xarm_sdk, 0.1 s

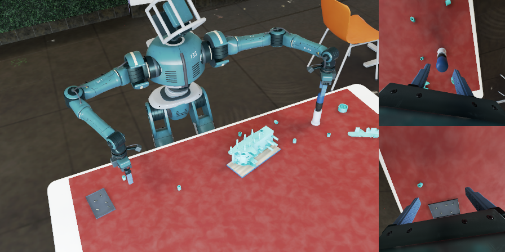R 411 -411 142, 0 0 -100, 99 17 0, 110. L 369 653 228, -1 -2 -100, -86 51 0, 56. Base. Camera 1618 -460 1454, -71 22 -67, 36 93 -7
right.set_servo_cartesian([411.0, -411.0, 141.6, -180.0, 0.2, 99.8])
right.set_gripper_position(850)
left.set_servo_cartesian([369.0, 653.5, 227.5, -180.0, -1.1, -120.8])
left.set_gripper_position(430)
base.move(0.0, 0.0, 0.0)

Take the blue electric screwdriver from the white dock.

left.set_servo_cartesian([368.7, 654.1, 223.5, -179.9, -0.6, -120.7])
